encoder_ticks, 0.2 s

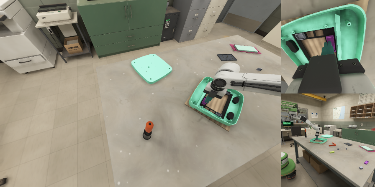R joints 86 86 -122 106 78 -70 -95, 653 -344 796, -16 -4 -99, 86 49 -16, 0. Torso joints 431. Base. Head -20 56. Camera 509 171 1340, 52 -19 -83, -34 -94 0
3023,3026,662,3258,2930,1249,973,0,431,0,0,2048,1822,2686

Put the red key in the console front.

3023,3026,662,3257,2929,1248,973,0,431,0,0,2048,1823,2686
